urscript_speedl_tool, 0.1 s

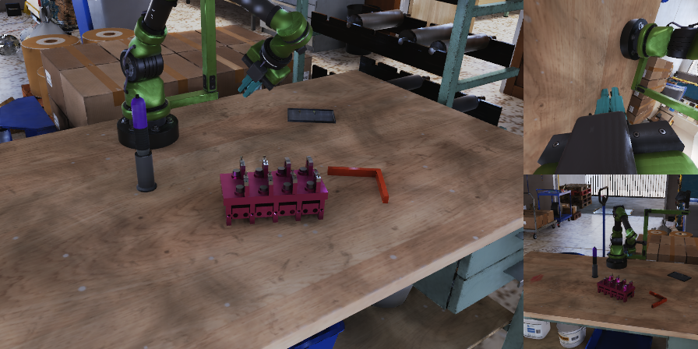R -25 419 1146, -45 76 47, -68 -63 37, 6. Camera 631, 1 49 87, 100 -2 0

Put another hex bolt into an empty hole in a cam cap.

speedl(in_tool([0.123, -0.100, -0.089, 0.66, -0.73, 0.15]), a=5)
rq_move(255)
